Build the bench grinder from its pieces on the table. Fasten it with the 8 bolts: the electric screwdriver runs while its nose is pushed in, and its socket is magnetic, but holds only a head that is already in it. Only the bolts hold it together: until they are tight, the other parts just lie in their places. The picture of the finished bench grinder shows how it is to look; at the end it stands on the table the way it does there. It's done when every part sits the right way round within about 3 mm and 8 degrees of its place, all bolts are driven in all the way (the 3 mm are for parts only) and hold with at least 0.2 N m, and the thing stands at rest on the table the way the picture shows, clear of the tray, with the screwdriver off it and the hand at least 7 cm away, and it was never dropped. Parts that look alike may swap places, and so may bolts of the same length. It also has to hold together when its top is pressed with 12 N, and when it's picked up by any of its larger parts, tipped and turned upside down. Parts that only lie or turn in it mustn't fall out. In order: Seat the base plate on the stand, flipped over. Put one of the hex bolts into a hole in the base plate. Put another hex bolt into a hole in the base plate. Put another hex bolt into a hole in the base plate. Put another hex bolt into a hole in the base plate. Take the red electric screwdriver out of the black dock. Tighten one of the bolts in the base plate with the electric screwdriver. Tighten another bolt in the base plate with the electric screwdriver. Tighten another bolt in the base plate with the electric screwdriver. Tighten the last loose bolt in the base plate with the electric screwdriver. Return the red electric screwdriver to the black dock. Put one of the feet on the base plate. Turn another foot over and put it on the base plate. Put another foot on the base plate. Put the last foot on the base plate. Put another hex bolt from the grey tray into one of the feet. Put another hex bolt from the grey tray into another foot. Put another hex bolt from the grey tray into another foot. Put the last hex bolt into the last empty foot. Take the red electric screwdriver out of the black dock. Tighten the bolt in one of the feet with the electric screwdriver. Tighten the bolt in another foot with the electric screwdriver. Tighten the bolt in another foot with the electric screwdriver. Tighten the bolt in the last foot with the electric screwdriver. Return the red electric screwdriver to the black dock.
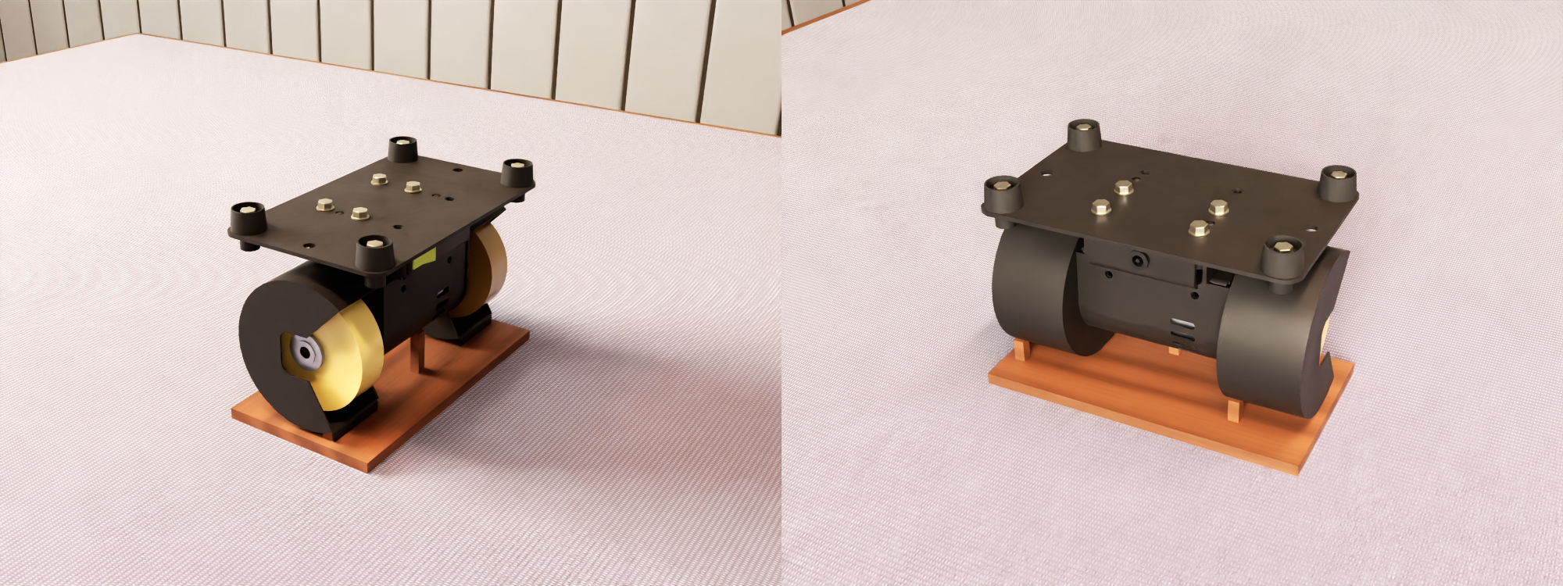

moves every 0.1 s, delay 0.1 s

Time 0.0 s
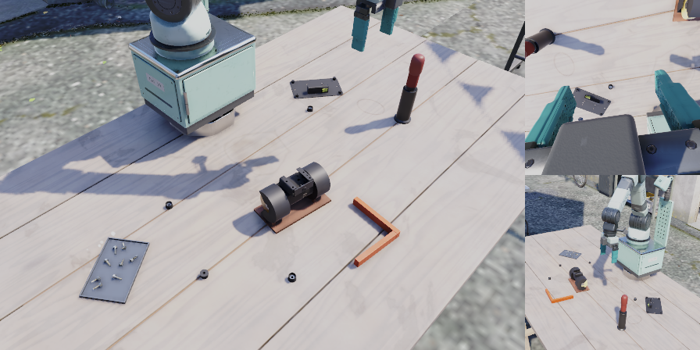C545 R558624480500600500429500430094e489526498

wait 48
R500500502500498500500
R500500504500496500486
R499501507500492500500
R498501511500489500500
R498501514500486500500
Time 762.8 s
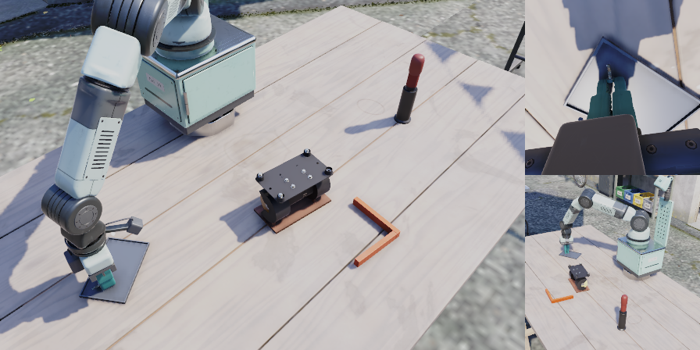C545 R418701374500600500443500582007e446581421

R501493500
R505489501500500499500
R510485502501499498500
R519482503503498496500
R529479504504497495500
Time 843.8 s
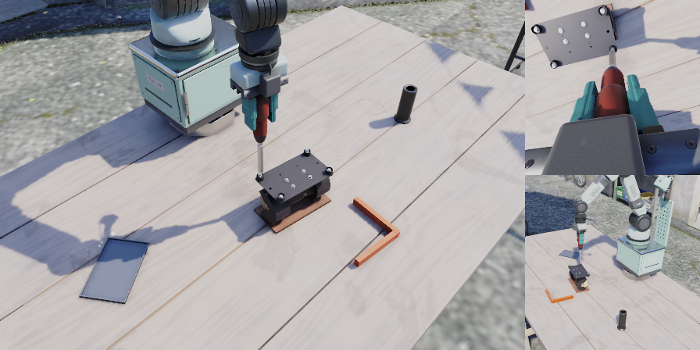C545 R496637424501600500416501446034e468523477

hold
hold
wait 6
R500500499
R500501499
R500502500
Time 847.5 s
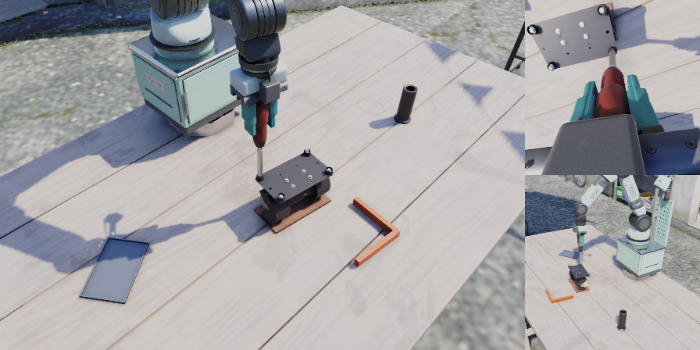C545 R496640424500600500416501446034e469524475

R500503500
R500503500
R500504500
hold
hold
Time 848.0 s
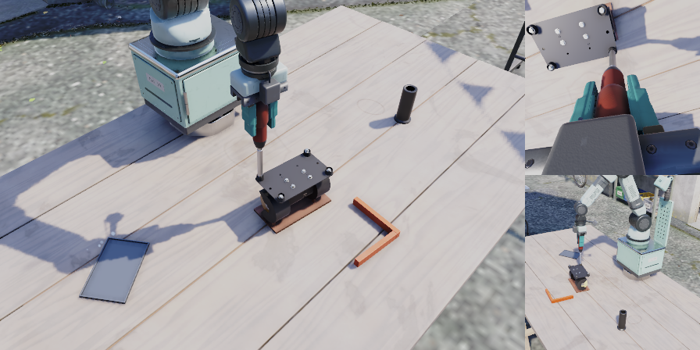C545 R496641424500600500416501446034e469524475

hold
R500503500
hold
R500504500
hold
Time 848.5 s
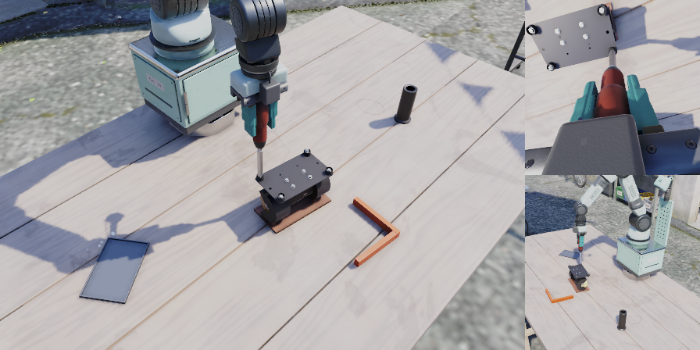C545 R496641424500600500416501446034e469525475

hold
hold
R500504500
hold
hold
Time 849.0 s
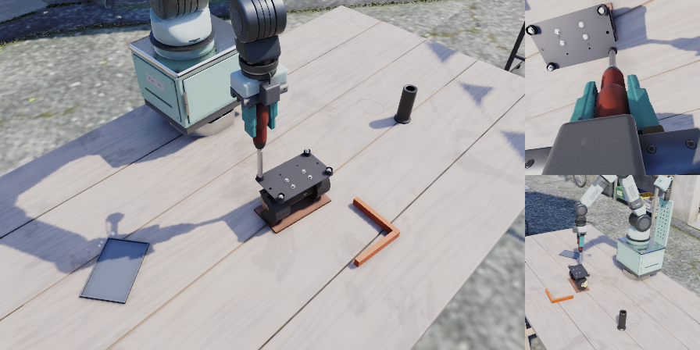C545 R496641424500600500416501446034e469525475

hold
hold
R500504500
hold
hold
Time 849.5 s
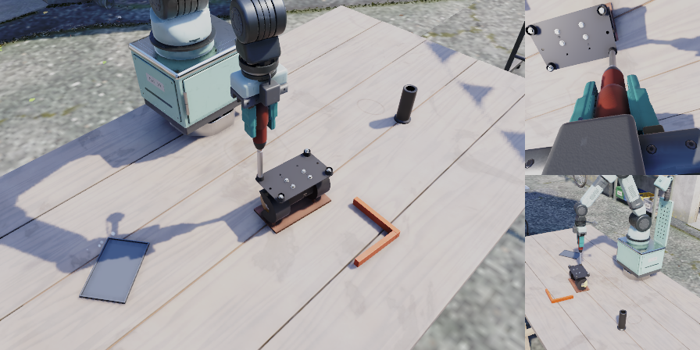C545 R496641424500600500416501446034e470525475

hold
hold
R500504500
hold
hold
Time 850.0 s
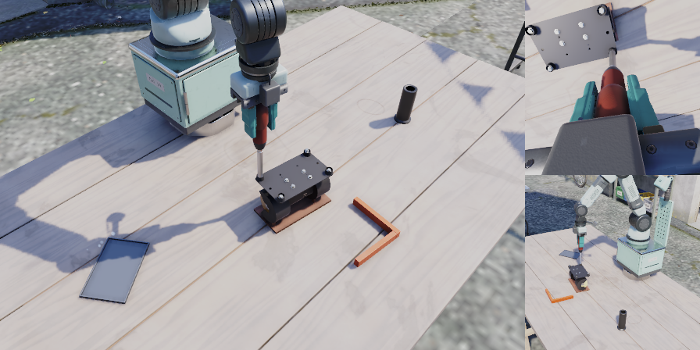C545 R496642424500600500416501446034e470525474

hold
R500504500
hold
hold
hold
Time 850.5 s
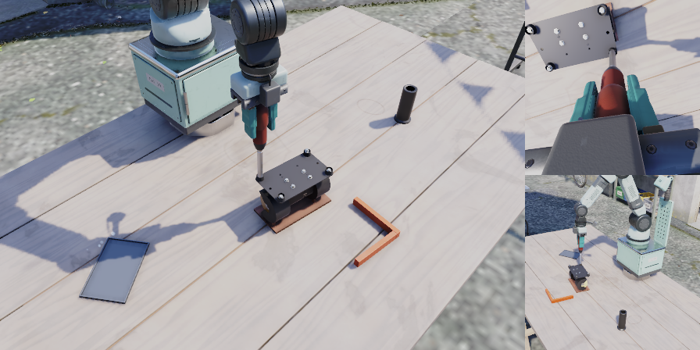C545 R496642424500600500416500445034e470525474

hold
hold
hold
hold
hold
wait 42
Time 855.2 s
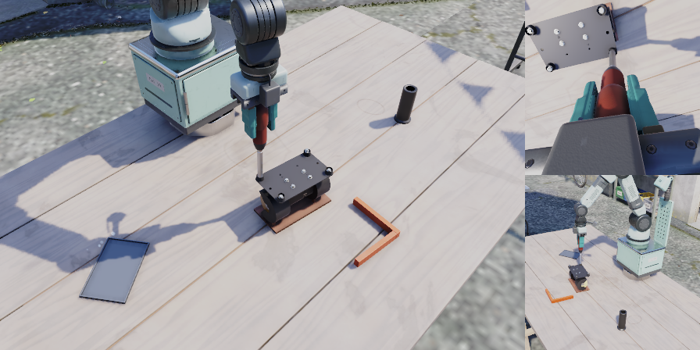C545 R496642424500600500416501446034e470525474

hold
hold
hold
R500502500
R500498500499500501500
R501493500
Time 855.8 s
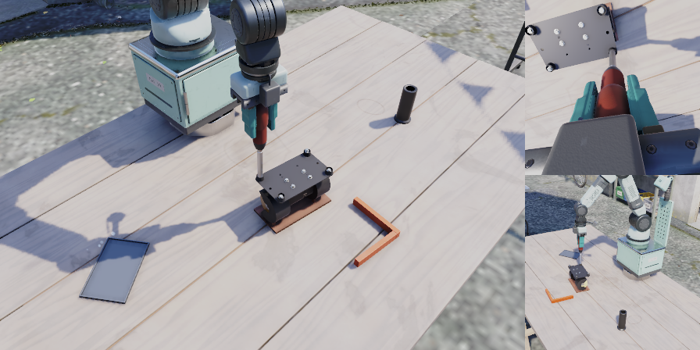C545 R496641424500600500416500446034e470525475

R502487501
R506483503
R515486508
R523492513
R530496517
